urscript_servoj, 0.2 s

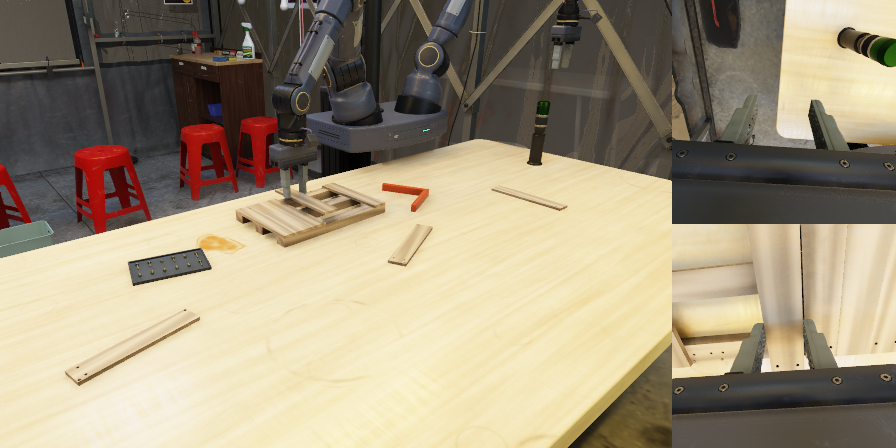R joints 21 40 -50 97 30 40 -80, 301 -558 59, 0 1 -100, 2 -100 -1, 38. L joints 27 11 2 86 -19 75 -21, 400 451 301, -1 0 -100, 0 -100 0, 52. Torso joints 515. Base. Camera 1283 -1217 477, -71 58 -40, 63 78 0
servoj([0.3647, 0.6964, -0.8655, 1.6929, 0.5320, 0.6991, -1.4023]) # right
rq_move(168) # right
servoj([0.4729, 0.1975, 0.0427, 1.5021, -0.3390, 1.3089, -0.3606]) # left
rq_move(136) # left
set_torso([0.515])
set_base([0.000, 0.000, 0.0000])

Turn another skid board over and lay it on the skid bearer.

servoj([0.3729, 0.7034, -0.8559, 1.6911, 0.5371, 0.6900, -1.4072]) # right
rq_move(183) # right
set_base([0.000, 0.000, 0.0001])
